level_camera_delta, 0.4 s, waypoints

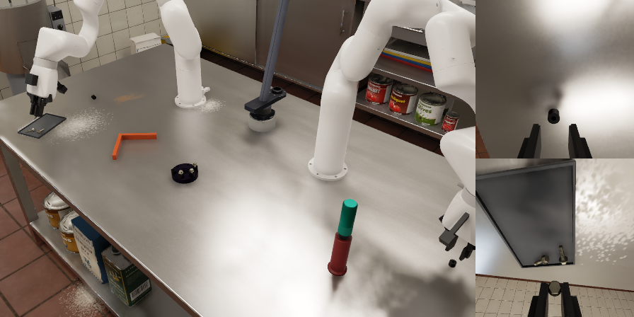R -708 773 1358, -25 86 -44, 87 0 -49, 13. L 537 793 731, 0 100 0, -60 0 80, 29. Camera 861, 0 59 81, 100 0 0

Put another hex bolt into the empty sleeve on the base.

R575478466520454493487 L500500500500500500500
